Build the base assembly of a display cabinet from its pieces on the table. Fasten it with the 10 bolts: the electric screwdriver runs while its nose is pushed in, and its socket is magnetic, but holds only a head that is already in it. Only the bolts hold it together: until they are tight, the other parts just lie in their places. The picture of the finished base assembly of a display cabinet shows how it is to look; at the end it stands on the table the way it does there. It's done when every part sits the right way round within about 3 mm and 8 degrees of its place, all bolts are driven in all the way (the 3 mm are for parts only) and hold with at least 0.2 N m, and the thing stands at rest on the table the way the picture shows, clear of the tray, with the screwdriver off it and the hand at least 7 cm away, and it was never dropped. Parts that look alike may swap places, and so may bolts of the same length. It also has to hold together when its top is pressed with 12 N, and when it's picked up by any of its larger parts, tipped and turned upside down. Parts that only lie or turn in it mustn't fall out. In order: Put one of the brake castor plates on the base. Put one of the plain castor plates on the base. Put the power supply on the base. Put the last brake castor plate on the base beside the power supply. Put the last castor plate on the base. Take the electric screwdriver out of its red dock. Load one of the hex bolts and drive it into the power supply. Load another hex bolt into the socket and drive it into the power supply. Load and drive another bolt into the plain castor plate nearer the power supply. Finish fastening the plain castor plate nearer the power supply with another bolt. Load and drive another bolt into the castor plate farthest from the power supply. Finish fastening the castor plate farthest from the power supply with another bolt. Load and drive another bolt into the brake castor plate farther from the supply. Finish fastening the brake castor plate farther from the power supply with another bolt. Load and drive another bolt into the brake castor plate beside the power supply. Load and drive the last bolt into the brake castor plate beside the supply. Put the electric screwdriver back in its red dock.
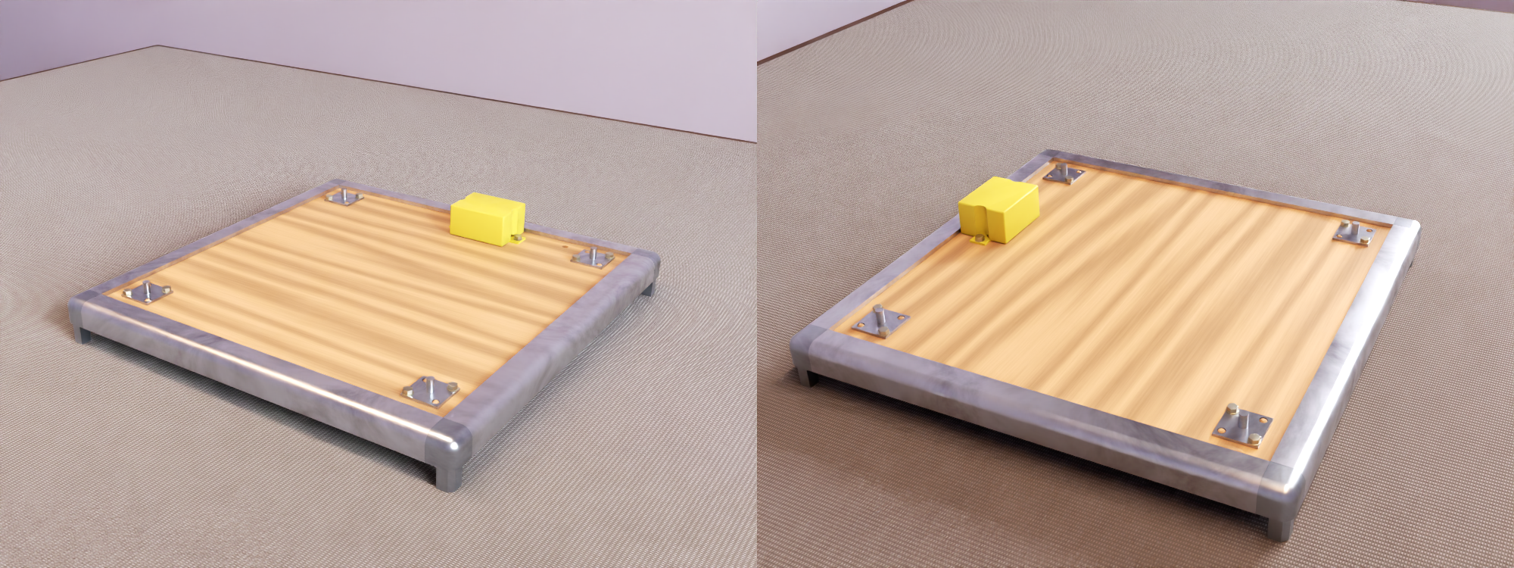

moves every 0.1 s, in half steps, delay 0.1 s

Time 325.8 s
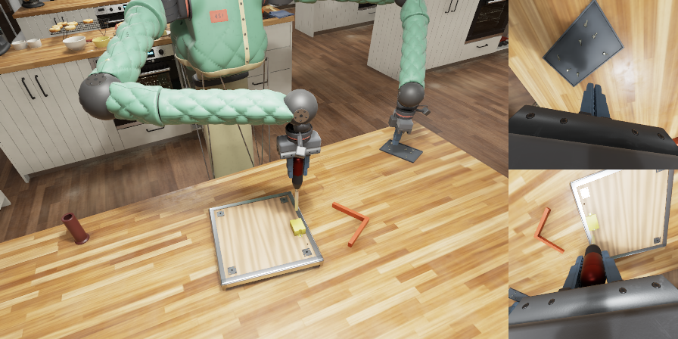C539 R523652424499600500401499484033e398587434 L626694510491599505488504401001e653576614

R524470549500528500500 L399490455516504537500
R524474551500532500500 L398490457517506541500
R523474553500532500500 L399488458516508543500e487534405
R521476554500532500500 L401488457516508543500
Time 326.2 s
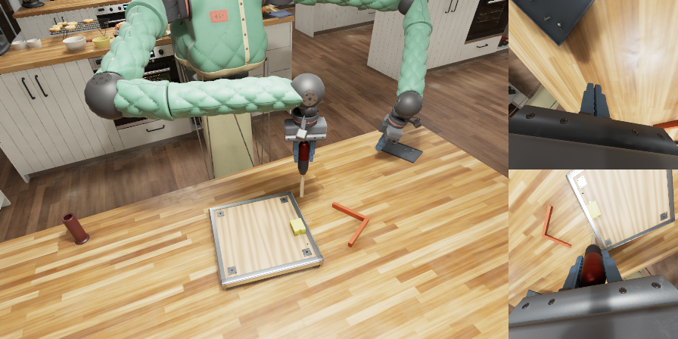C539 R529646434499600501400499506033e403587433 L606693500466592518481512403001e651582598

R521478557500532500500 L402486455515510544500
R523478556500532500500 L399484455513510546500
R524480551500532500500 L401482457512510544500e468552412
R524478551500532500500 L402482458512510544500
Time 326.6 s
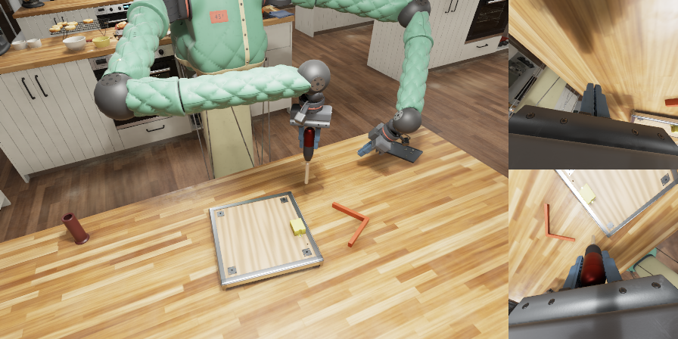C539 R534643445499600501404499529033e409588433 L585690491440574531470515406001e647591581

R523478553500532500500 L403482457510510545500
R524478554501532499500 L403484457509510547500
R523478553500532500500 L405484458507510548500e447570418
R521480554500530500500 L408484461506510544500
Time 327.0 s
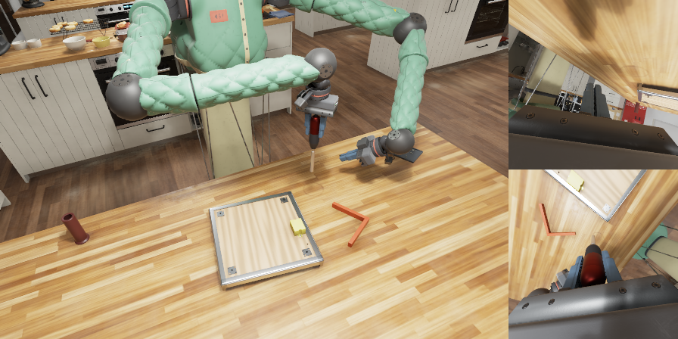C539 R540639456499600501414499551033e416589434 L565687481422548541458509410001e638603566

R523482556499526499500 L419486464505508537500
R526486556499520499500 L436488470504504527500
R526492550500512500500 L458492479501502516500
R518508536 L479492490
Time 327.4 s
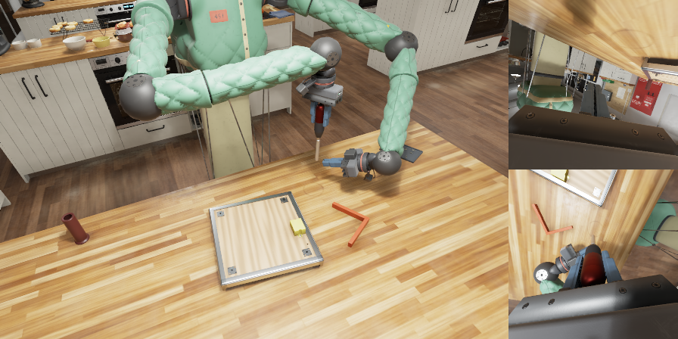C539 R545636467500600500424499565033e425590435 L550685474415527546453501412001e630613557

R508520520 L493496498500500503500
R500516508
hold
hold
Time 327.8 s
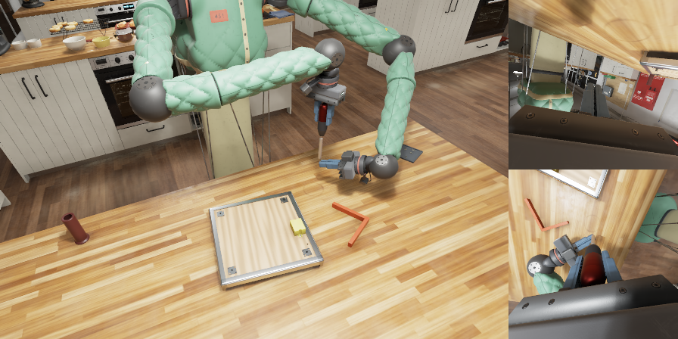C539 R548640471499600501425499566033e427592436 L548684473415525546452500412001e630613557

R497496500500502500500
R499496501
hold
hold
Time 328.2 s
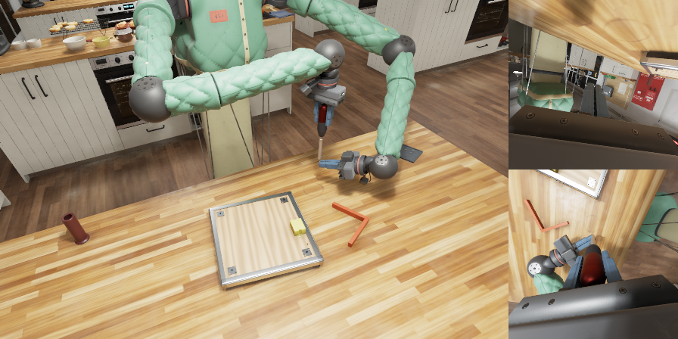C539 R548640470499600501425499567033e427592436 L548684473415525546452500412001e630613557

hold
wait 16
R498496504
R501502510
R504508516499500499500
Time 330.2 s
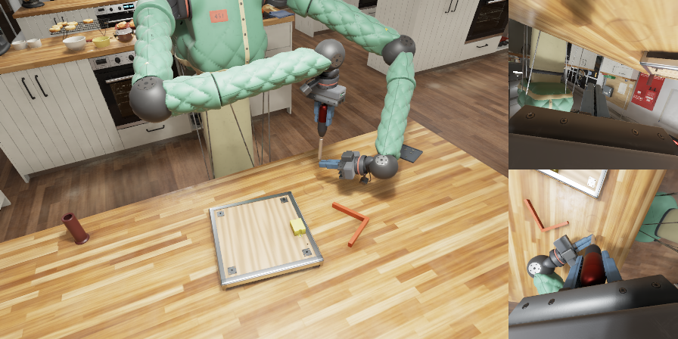C539 R548640471499600501425499567033e427592436 L548684473415525546452500412001e630613557

R503512514
R498510510
hold
hold
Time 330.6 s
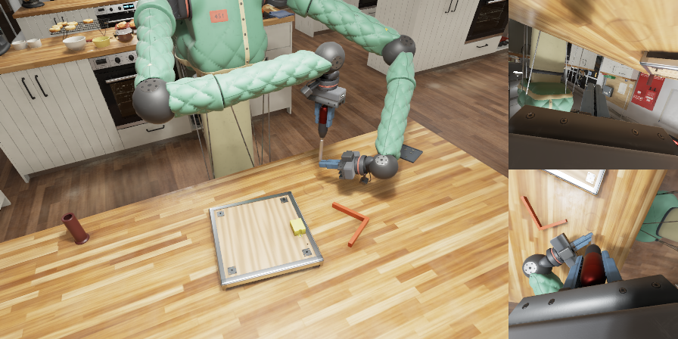C539 R549643473500600500425500567033e428594437 L548684473415525546452500412001e630613557

hold
hold
hold
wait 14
R499496501500494500500
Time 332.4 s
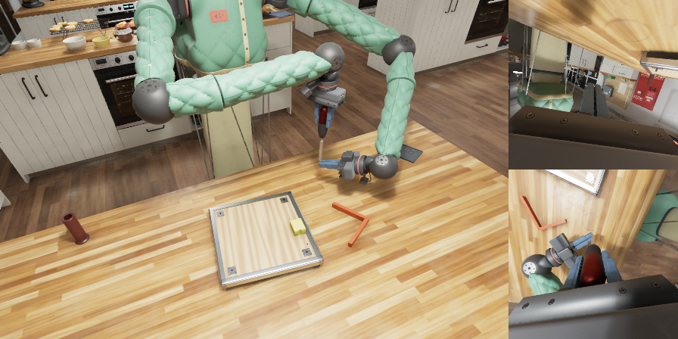C539 R549643473500600500425500567033e428594437 L548684473415525546452500412001e630613557

R499500501500478500500
R500502500501466499500
R500502500501462499500
R499500501500462500500
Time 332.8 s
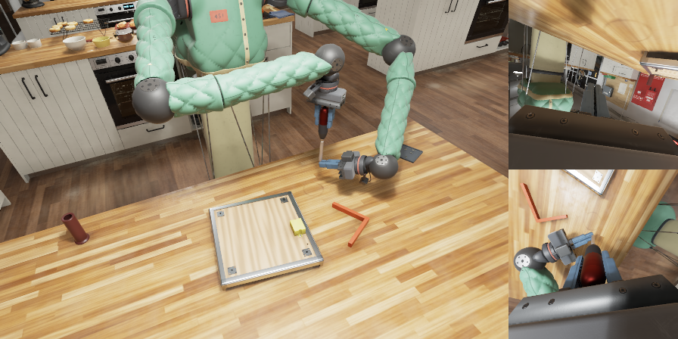C539 R549644473500600501413499550033e428593436 L548685473415525546452500412001e630613557

R500498503499462499500
R498498504499460499500
R497498503500460497500
R497498503500462497500
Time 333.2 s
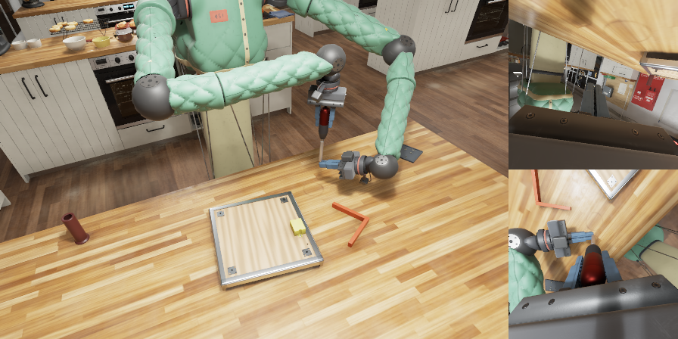C539 R549644473499600500403499523033e429590436 L548685473415525546452500412001e630613557

R496496501501462499500
R496496501501462499500
R497498500501462499500
R499498501500462500500
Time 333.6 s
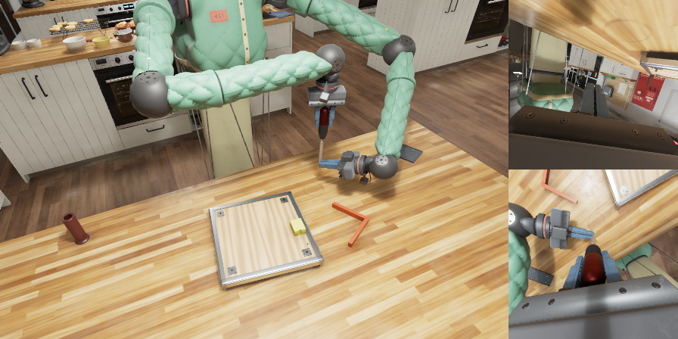C539 R549644473499600501400499495033e428588435 L548685473415525546452500412001e630613557

R499498501499462499500
R500498503499460499500
R499494501501462499500
R499496501501462499500
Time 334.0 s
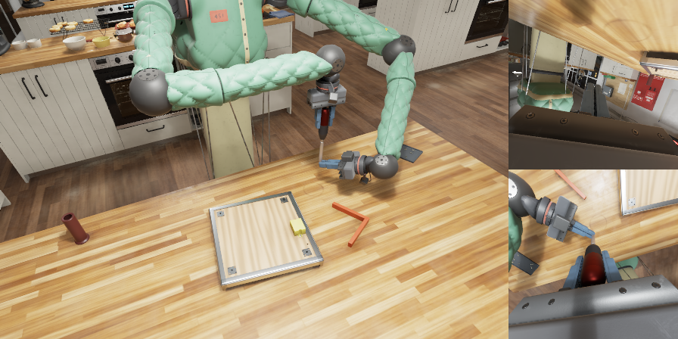C539 R549645473499600500406499467033e429586435 L548684473415525546452500412001e630613557

R497496503500462497500
R497496503499460499500
R499496501500462500500
R499498501501462499500
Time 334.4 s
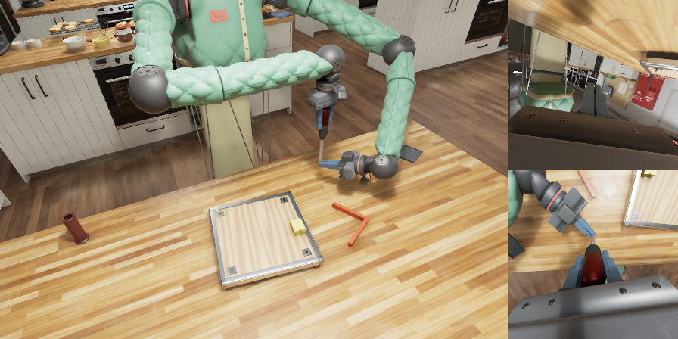C539 R549645473499600500418499442033e429584435 L548684473415525546452500412001e630613557

R499498501501462499500
R497498503500462497500
R497496503499460499500
R497496503500460500500
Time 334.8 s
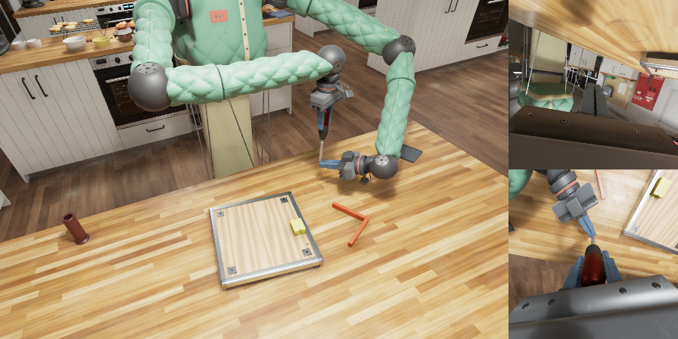C539 R549645473499600500438499422033e429582434 L548685473415525546452500412001e630613557

R499498501501462499500
R499498501501468499500
R499498501501482499500
hold
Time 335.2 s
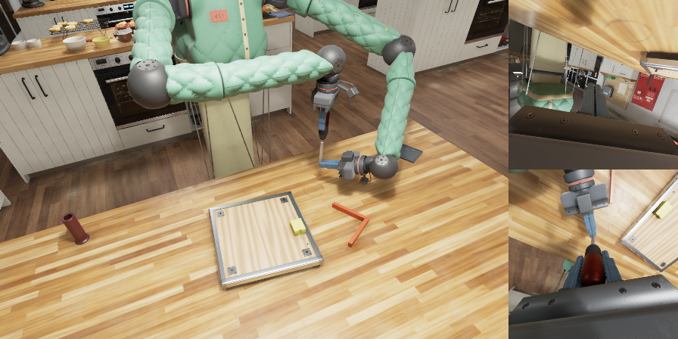C539 R549645473499600500457500410033e430581434 L548685473415525546452500412001e630613557

hold
hold
Re506494500
hold
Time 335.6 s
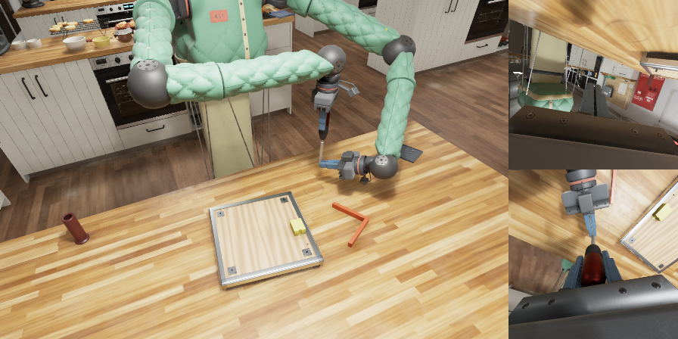C539 R549645473499600500457500410033e430580434 L548685473415525546452500412001e630613557

hold
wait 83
L496496501500500500515
L496496501500500500510
hold
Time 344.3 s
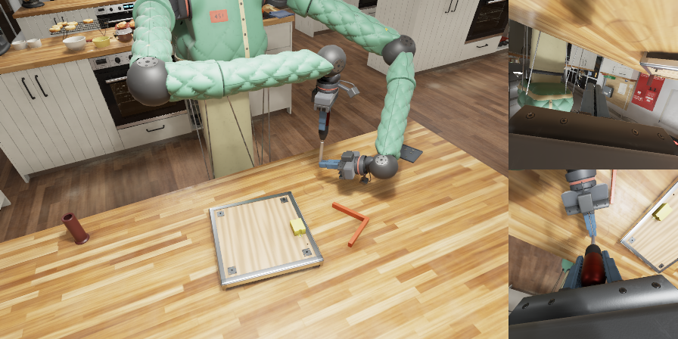C539 R549645473498600500457500410033e430579434 L548685473415525546452500412005e630613557

R497496503499500499500
hold
hold
hold
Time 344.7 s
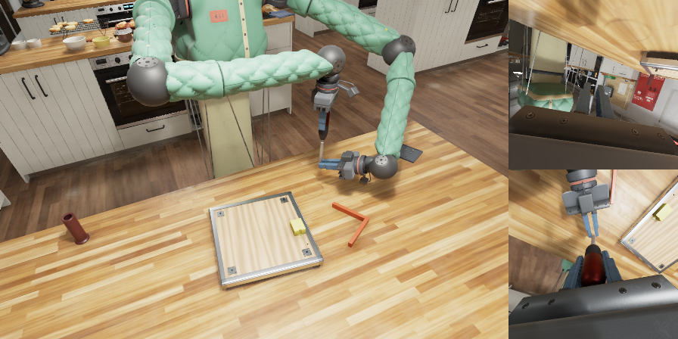C539 R549645473499600500457499410032e430579434 L548684473415525546452500412012e630613557

R497496500
hold
hold
hold
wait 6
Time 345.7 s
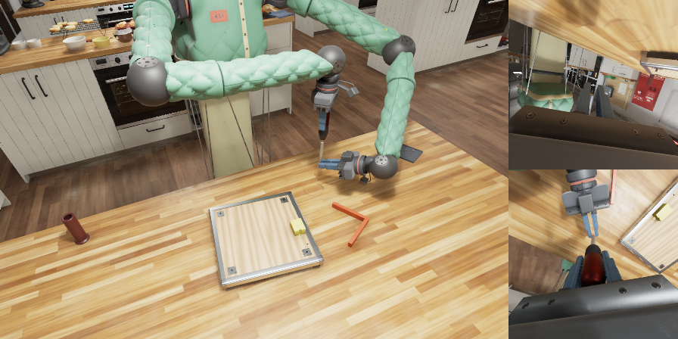C539 R549645473499600500457500410032e430579434 L548685473415525546452500412011e630613557

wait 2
R497490503 L510492496e492498483
R496480501 L529486486
R483476488500508500500 L555484486499500496500
R460482467500520500500 L581486498496498493500
R439492448501538499500 L597492512489498488500e522474520
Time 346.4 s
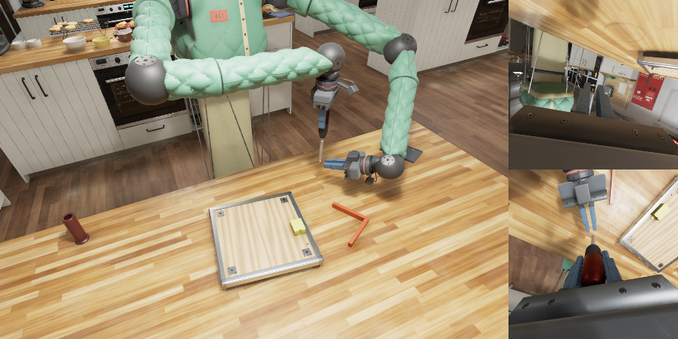C539 R547643471499600500453499412032e425577433 L557683471415527546452500412011e632610558

R428504436501556499500 L600504529481500480500
R424514435500568500500 L597512540474500470503
R421518435500572500500 L598514547470500465500e538454560
R422524436500572500500 L599516552468502461500
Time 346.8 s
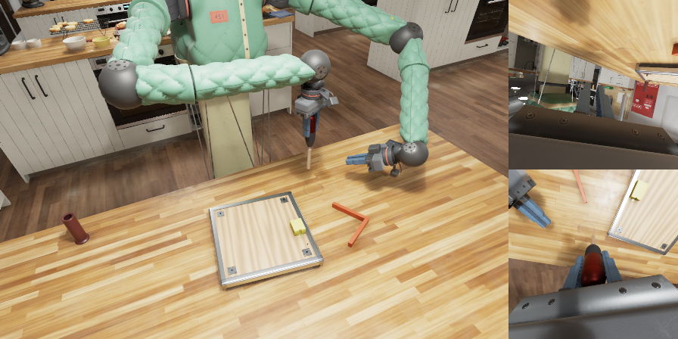C539 R532645457500600501421500439032e406580432 L578685477421547539453495412015e641600571

R426530438500566500500 L598516547468506461495
R438536446500552500500 L602518549467508460500
R461534465500528500500 L601514545468510461500e524462560
R482524484 L601512545470512460500
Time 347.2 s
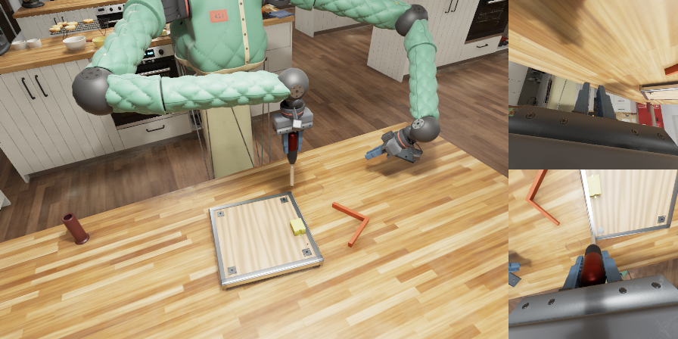C539 R519652445500600501403501477032e392585433 L600689487440575528447488416009e648590589

R493510496 L601510548473514460500
L604508550473516460500
L602508549474518458500e509470558
L602508549475520457500
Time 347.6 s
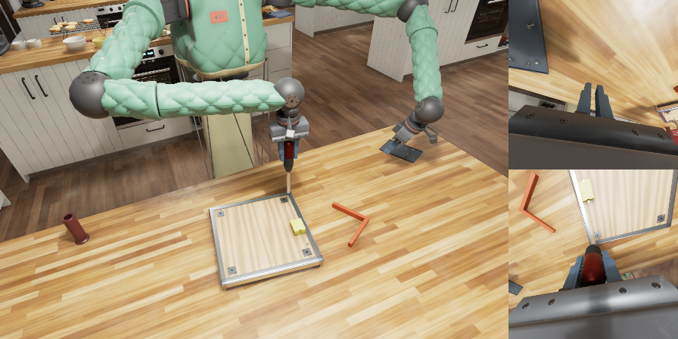C539 R518655444500600501402500479032e391585434 L622692497466593515435489425009e652582605

R496496501 L601506548478522460500
L597508549484520466500
L599508549486516471500
L578518541491510481500
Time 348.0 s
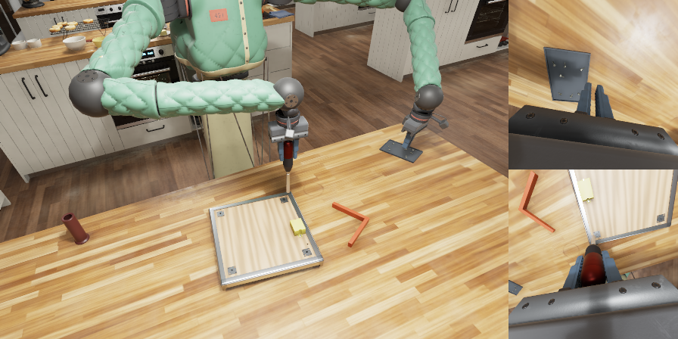C539 R517655444500600501402500478032e391585434 L644694507494600504423498437009e652578619

L546532525496506490500
L517532509e501512475
L504516502
hold
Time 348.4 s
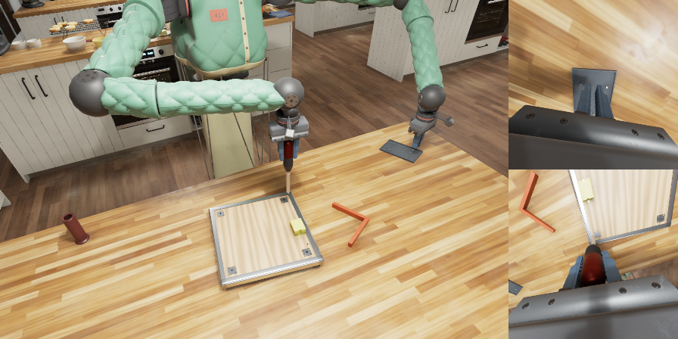C539 R517655444500600501402500478032e391586434 L653700511500600501420501440009e652578620

hold
hold
hold
hold
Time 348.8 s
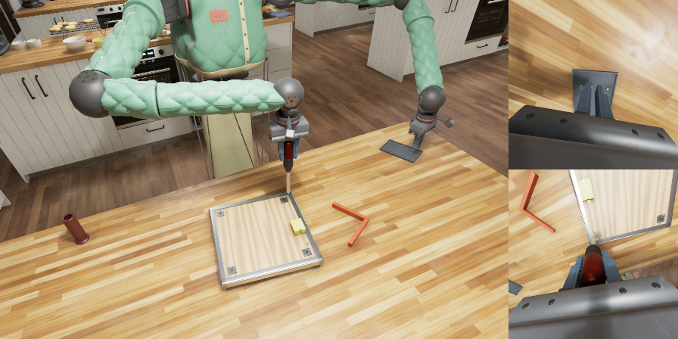C539 R517655444500600501402500478032e391585434 L653700511500600501420501440009e652578620

hold
hold
hold
hold
